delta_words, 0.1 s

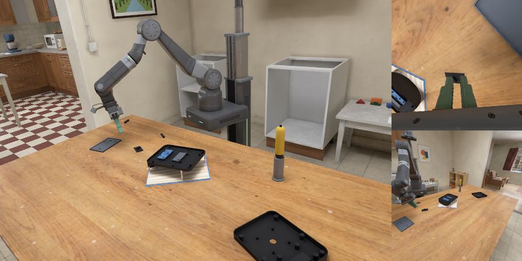R -426 529 1282, 30 89 -35, -30 43 85, 11. Base. Camera 630, -3 40 92, 100 8 0

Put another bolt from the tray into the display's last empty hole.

R left 25 down 8 away 25 tipaway 4 ccw 6 tipleft 6
